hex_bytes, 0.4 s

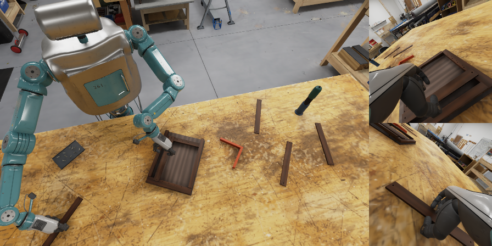R -581 964 87, 7 99 13, 90 0 -43, 13, tips 17 27 106, 17 67 107, 7 43 70. L -128 890 391, -12 98 -16, -96 -8 26, 20, tips 17 -22 107, 17 -71 107, 6 -43 74. Base. Camera 961, -2 84 54, 100 3 0

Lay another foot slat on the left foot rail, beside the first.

81980475F800800800FFF8128487E88117C17E88008017CB800800800800800800CB6800800800800800800800800800800800800
